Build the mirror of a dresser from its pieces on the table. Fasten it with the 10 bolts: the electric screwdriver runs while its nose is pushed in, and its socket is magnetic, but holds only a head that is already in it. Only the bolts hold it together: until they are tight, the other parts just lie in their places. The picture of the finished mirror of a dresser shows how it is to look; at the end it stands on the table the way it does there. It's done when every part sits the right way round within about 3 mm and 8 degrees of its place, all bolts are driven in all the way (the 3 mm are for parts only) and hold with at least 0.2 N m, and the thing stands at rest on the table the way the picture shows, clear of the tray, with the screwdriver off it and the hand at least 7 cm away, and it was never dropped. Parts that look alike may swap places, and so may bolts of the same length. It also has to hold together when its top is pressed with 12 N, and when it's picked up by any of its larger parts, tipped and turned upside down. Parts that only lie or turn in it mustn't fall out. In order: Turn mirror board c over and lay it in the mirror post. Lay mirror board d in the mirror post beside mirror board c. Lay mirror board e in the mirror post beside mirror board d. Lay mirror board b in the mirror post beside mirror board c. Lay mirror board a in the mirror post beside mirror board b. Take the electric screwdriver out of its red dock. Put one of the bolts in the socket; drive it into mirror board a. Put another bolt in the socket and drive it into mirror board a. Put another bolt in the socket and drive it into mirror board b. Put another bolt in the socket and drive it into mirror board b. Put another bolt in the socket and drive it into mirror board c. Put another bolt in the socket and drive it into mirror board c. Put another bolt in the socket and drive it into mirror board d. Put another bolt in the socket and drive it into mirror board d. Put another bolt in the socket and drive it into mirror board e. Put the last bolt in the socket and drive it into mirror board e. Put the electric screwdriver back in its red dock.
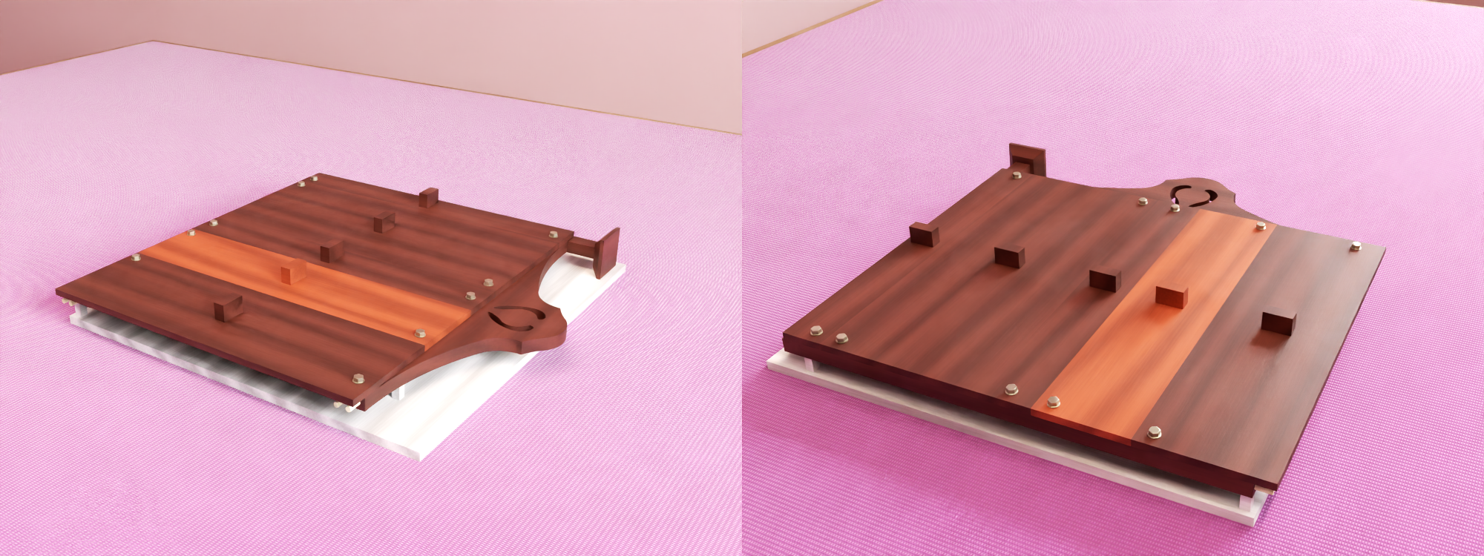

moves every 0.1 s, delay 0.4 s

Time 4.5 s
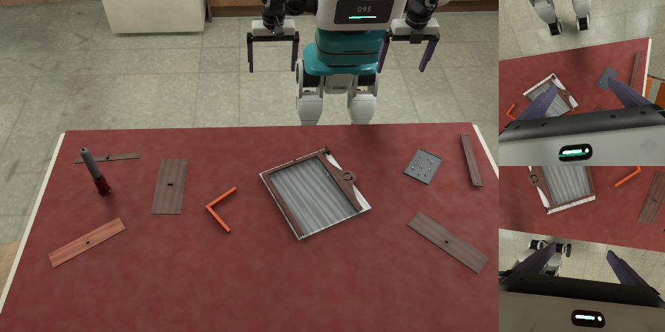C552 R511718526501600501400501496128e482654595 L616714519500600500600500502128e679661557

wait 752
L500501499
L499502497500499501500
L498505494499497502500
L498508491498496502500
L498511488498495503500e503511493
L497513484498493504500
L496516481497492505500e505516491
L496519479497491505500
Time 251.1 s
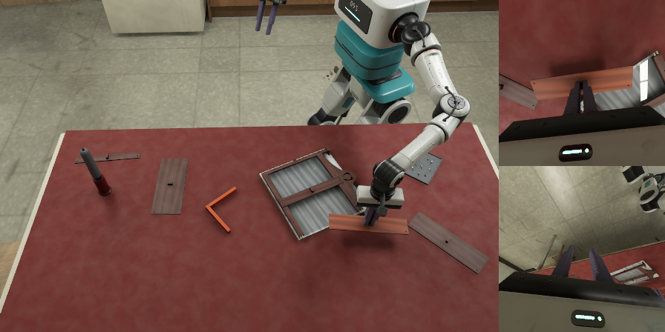C552 R506747622477591464586501449040e539696718 L587787419501600499401501515007e643713469

L485500511500530500500
L485500512500530500500
L486500512500530500500
L485500511500530500500
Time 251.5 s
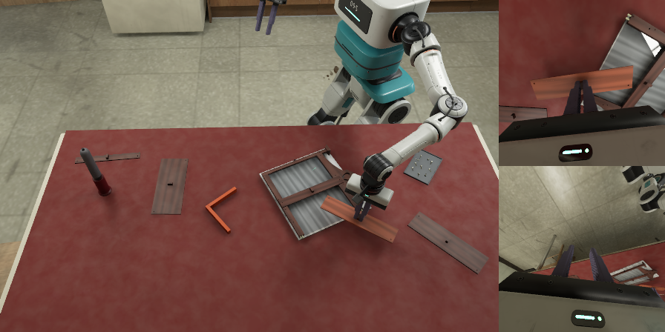C552 R506747622477591464586501449040e539696718 L581787424500600499418500558007e641714469

L485500512500531500500
L486500512500530500500
L485500511500530500500
L484500511500530500500
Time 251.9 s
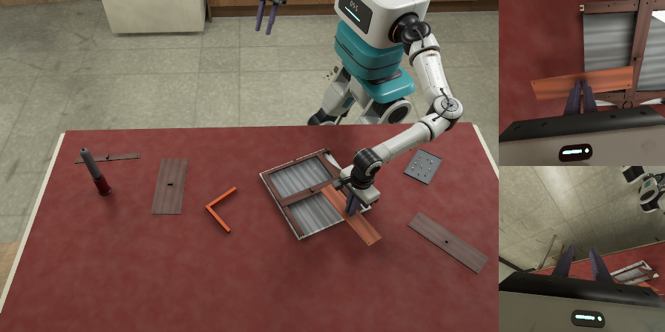C552 R506747622477591464586501449040e539696718 L575787429500600499453501588007e638715469

L485499512500530500500
L485499512500531500500
L486499511500530500500e490498500
L486500511501530500500
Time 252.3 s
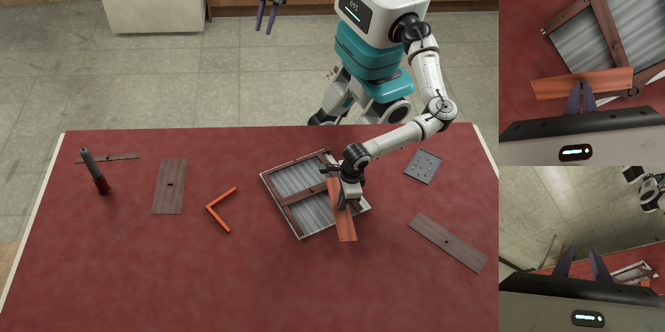C552 R506747622477591464586501449040e539696718 L568788434500600499498501600007e634716469

L485501512500530500500
L485501512500530500500
L485500511500530500500
L487501510500528500500
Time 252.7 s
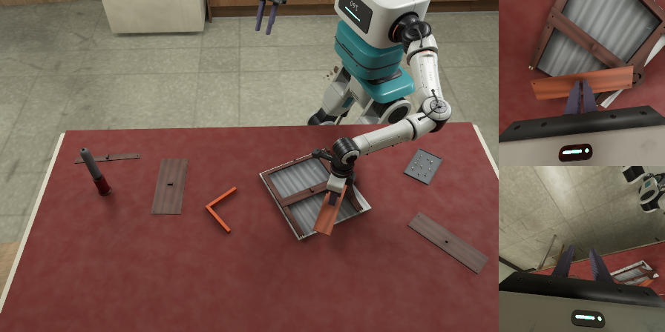C552 R506747622477591464586501449040e539696718 L562787439500600499544501590007e630716469

L488503509500524500500
L492506506500516500500
L496509503500508500500
L499508501500503500500
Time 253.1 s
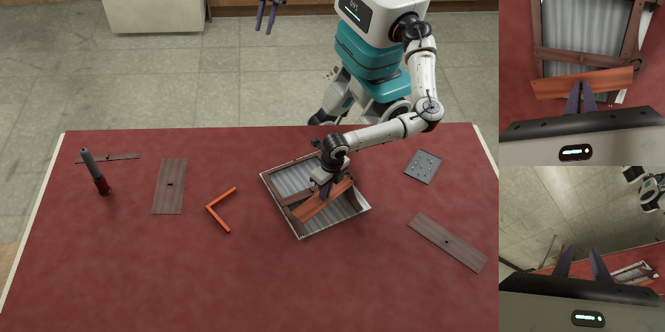C552 R506747622477591464586501449040e539696718 L555788444500600500579500561007e625717470

hold
hold
hold
hold
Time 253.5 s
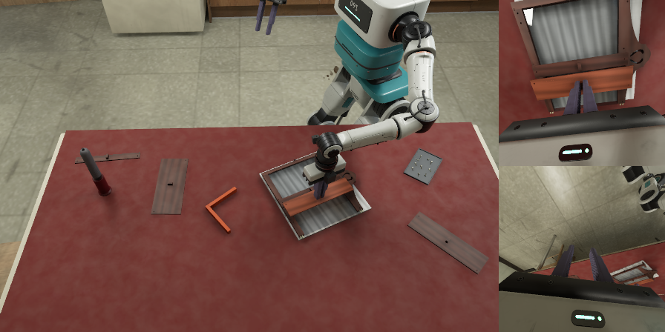C552 R506747622477591464586501449040e539696718 L552790446500600500590500543007e622718471

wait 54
L501504498
L502509497
L501511499
L500509500
L500506500
L500503501
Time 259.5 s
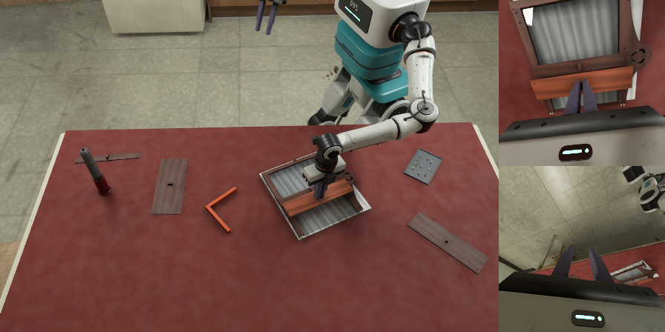C552 R506747622477591464586501449040e539696718 L552792445500600500590500543007e622719471

L499502501
L499501501
L500501501
L501502500
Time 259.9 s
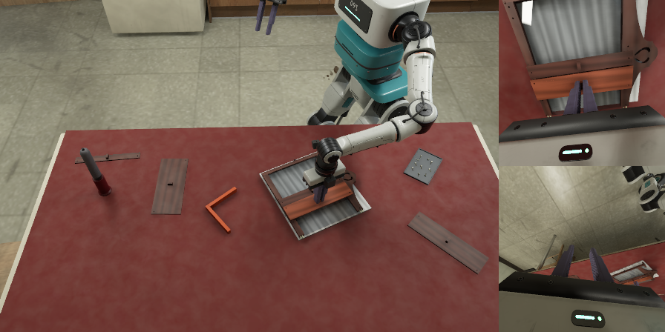C552 R506747622477591464586501449040e539696718 L553796445500600500591500543007e622720471

hold
L501502500500500500515
L500501500
hold
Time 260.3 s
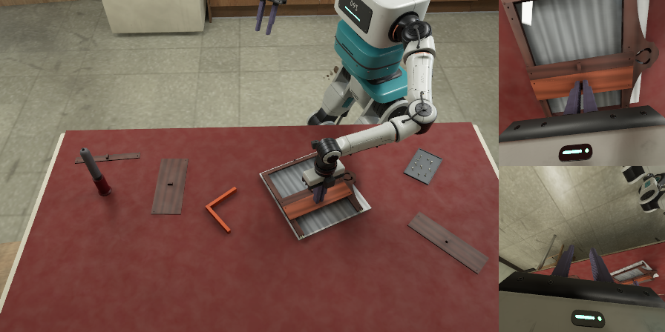C552 R506747622477591464586501449040e539696718 L552796445500600500590500543007e622720471

hold
hold
hold
hold
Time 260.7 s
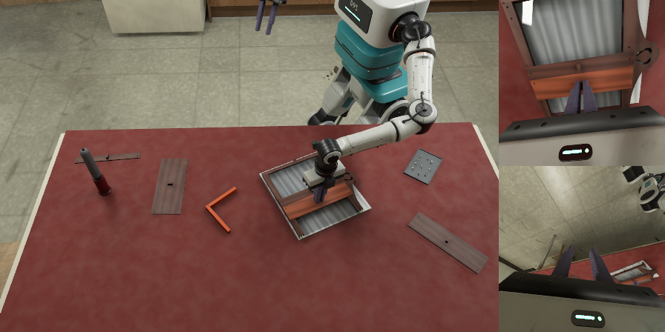C552 R506747622477591464586501449040e539696718 L552797445499600500591500543010e622720471

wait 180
L501495500
L501489500500499500500
L509484497500495500500
L521482493500489500500
L533486488500483500500
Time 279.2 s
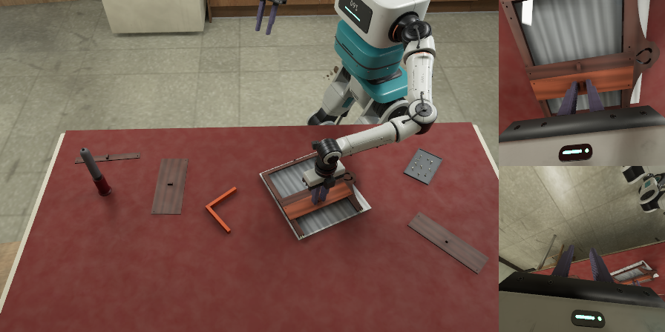C552 R506747622477591464586501449040e539696718 L552797445500600500591500542022e622720471

L541494485500479500500
L545499484501476500500
L546500484501475500500
L546500484500476500500
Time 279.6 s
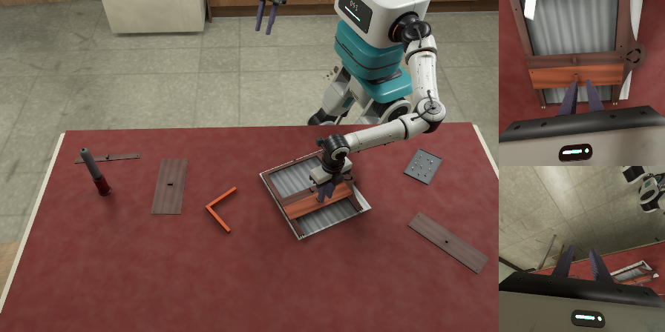C552 R506747622477591464586501449040e539696718 L557791444499600500587501550022e627718470

L545500484500476500500
L546500484501476500500
L546500484501476500500
L546500485500476499500
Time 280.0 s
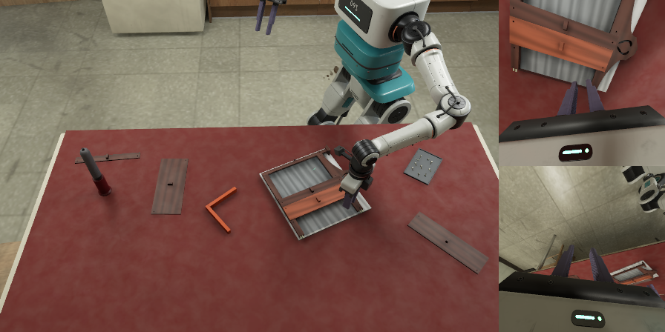C552 R506747622477591464586501449040e539696718 L579789437499600500560501580022e643713470

L546500485500476499500
L546499485500476500500
L546499485500476500500e520489509
L545500485500475500500
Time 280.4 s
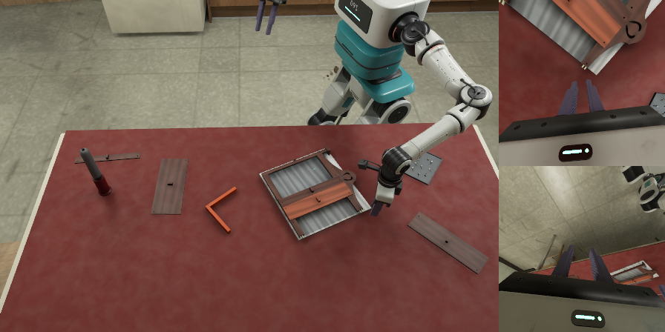C552 R506747622477591464586501449040e539696718 L599789430499600500527500596022e657706472

L545500484500475500500
L545500483500476499500
L545501483500477499500
L544501484500477500500
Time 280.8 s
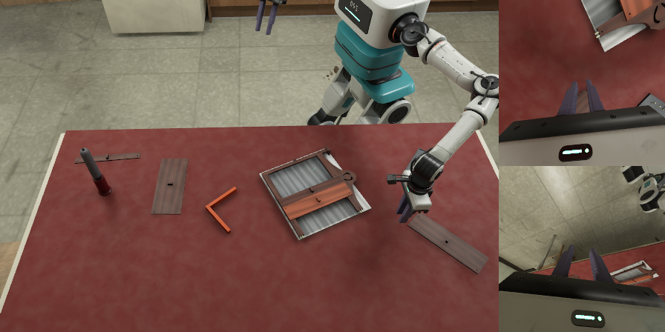C552 R506747622477591464586501449040e539697718 L617789424500600500494500600022e667700476

L544501485500476500500
L540504486499479499500
L532510488499483499500
L519513493500489500500
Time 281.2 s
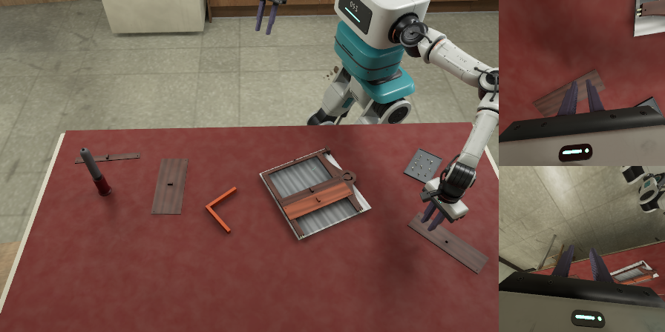C552 R506747622477591464586501449040e539697718 L639789416500600500453500589022e671697479

L508514497
L502510500
hold
L500500500
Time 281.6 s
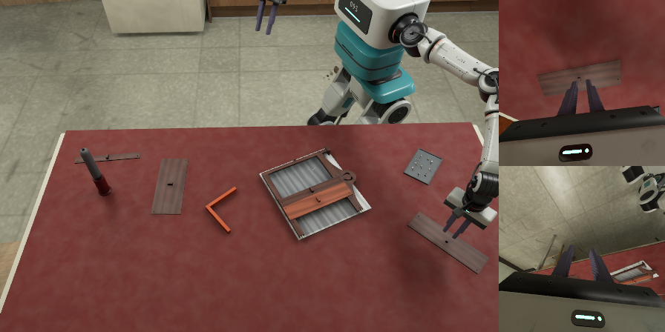C552 R506747622477591464586501449040e539697718 L655792411500600500429500571022e671697479

hold
hold
hold
hold
hold
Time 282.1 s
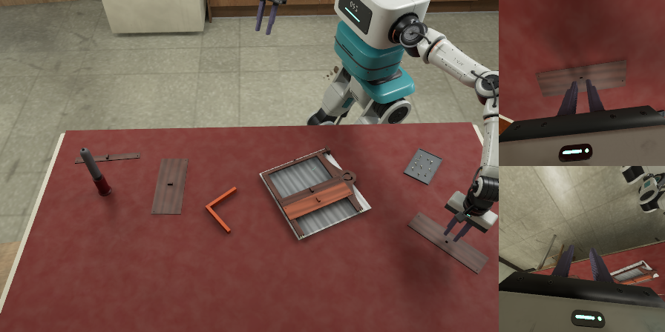C552 R506747622477591464586501449040e539697718 L656795411500600500428500570022e670699478

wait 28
L500501500500500500503
L500506500
L500512500
L500514500
L499513499500500500494
L500511499
L500508500
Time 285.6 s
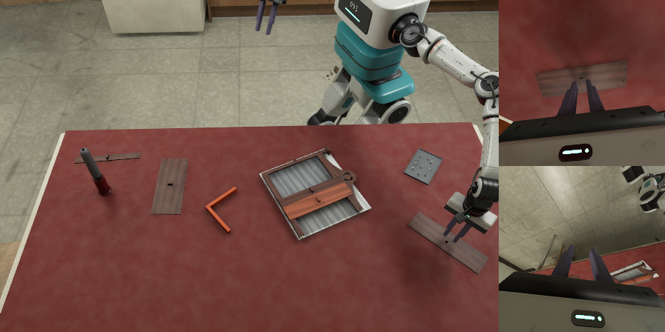C552 R506747622477591464586501449040e539697718 L656797411500600500428500570023e669699478

L500504500500500500504
L500501500
hold
L500500500500500500481
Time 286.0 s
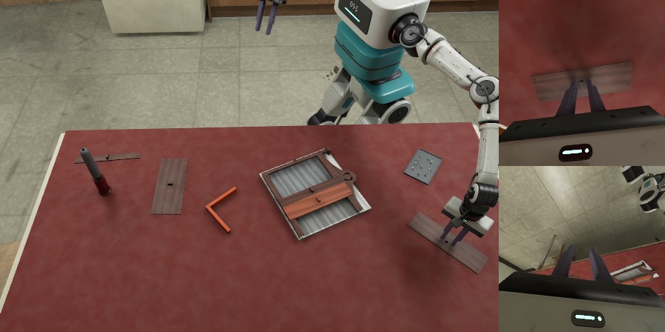C552 R506747622477591464586501449040e539697718 L656802410500600500428500570025e667702476

hold
hold
hold
hold
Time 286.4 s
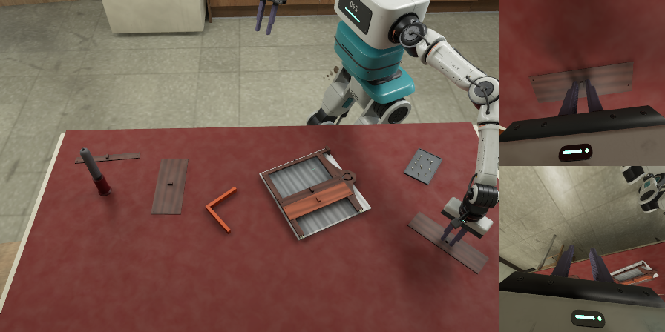C552 R506747622477591464586501449040e539697718 L656803410500600500428500570009e667702476

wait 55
L500494500
L500486500
L499475501500501500500
L495467502500503500500e513489508
L482470504500510500500
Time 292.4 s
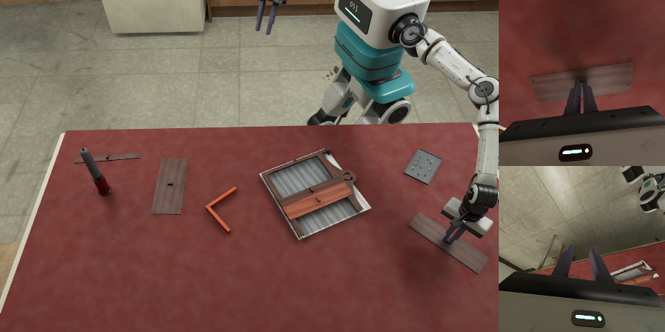C552 R506747622477591464586501449040e539697718 L656803410500600500428500570007e667702476

L467480507500518500500
L458490509500524500500
L453497510501527500500
L450501510501528500500
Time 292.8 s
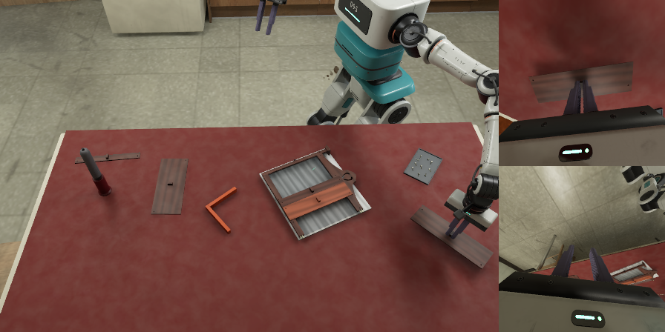C552 R506747622477591464586501449040e539697718 L654791411500600499431501573007e671698478

L450501510500528500500
L450500511500528501500
L450500512500528501500
L450500512500528501500
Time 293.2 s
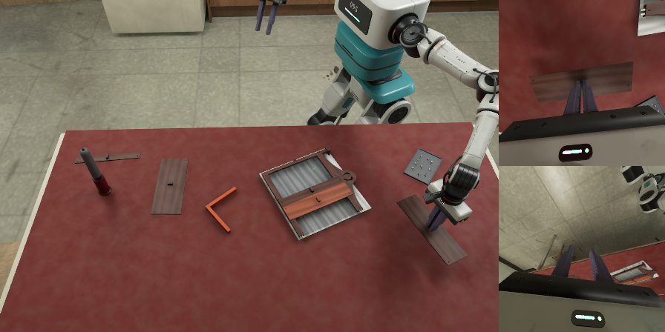C552 R506747622477591464586501449040e539697718 L635787415501600500463500593007e670698478

L450500511500528500500e475513491
L451501511500528500500
L451501510500528500500
L450500511500528500500e467513494
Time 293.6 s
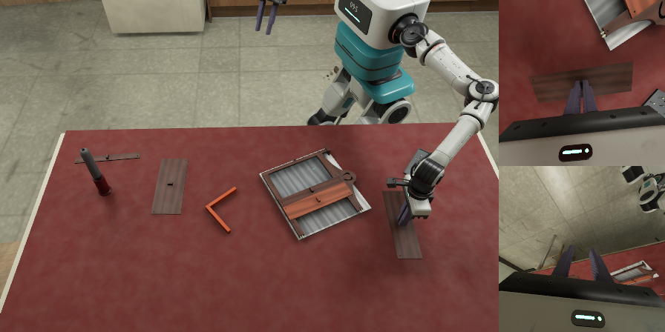C552 R506747622477591464586501449040e539697718 L613787419500600499506501600007e663703474

L450499512500528500500
L451499511500528501500
L451500511500528501500
L455501510499525500500
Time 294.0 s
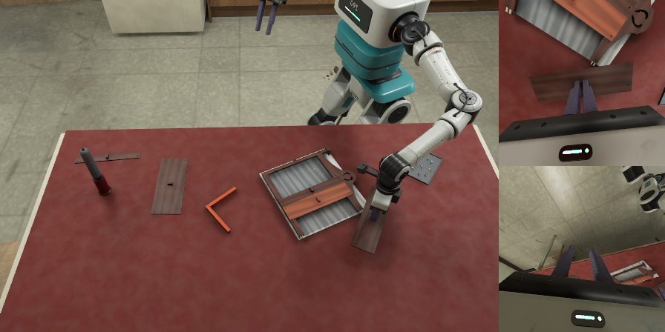C552 R506747622477591464586501449040e539696718 L591788424500600500548500588007e651710471

L461503509499522500500
L473506506500515501500
L487509502500508500500
L496507500
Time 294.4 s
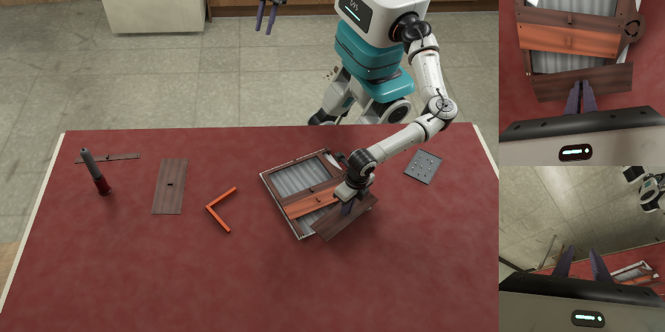C552 R506747622477591464586501449040e539696718 L569787429499600500580500560007e634715469

hold
L500500500
hold
hold
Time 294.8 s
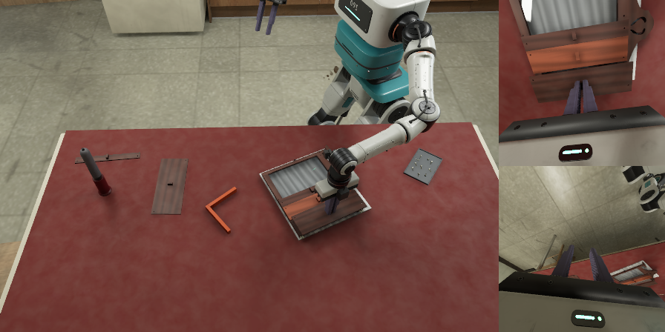C552 R506747622477591464586501449040e539696718 L560790430500600500590500543007e623718470

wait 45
L500501500
L500506499
L501510499
L501511499500501500500
L500509500
L499505501
